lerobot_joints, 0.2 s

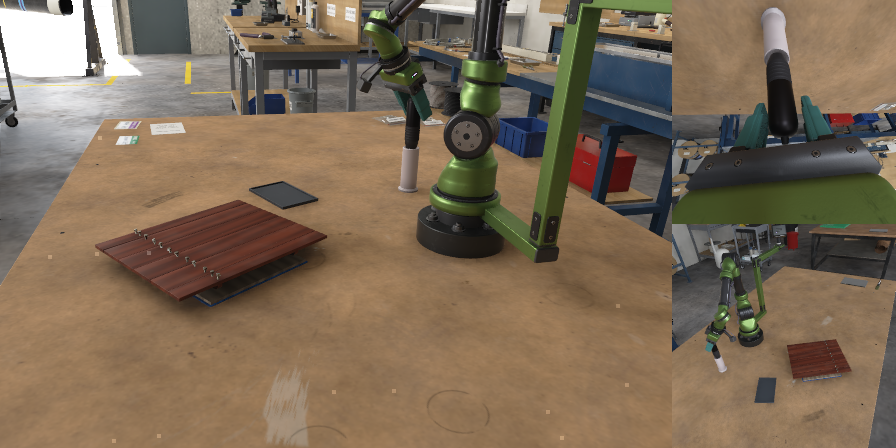R joints 38 -5 -29 129 -60 75 92, -8 -295 190, -50 -18 -85, 34 -94 0, 47. Camera 472 911 459, -22 -89 -40, -97 23 2
{"j1.pos": 38.5, "j2.pos": -5.0, "j3.pos": -28.7, "j4.pos": 128.8, "j5.pos": -60.3, "j6.pos": 75.3, "j7.pos": 92.5, "grip.pos": 50}

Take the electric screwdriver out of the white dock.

{"j1.pos": 38.4, "j2.pos": -3.0, "j3.pos": -29.1, "j4.pos": 131.1, "j5.pos": -59.1, "j6.pos": 70.7, "j7.pos": 96.0, "grip.pos": 50}
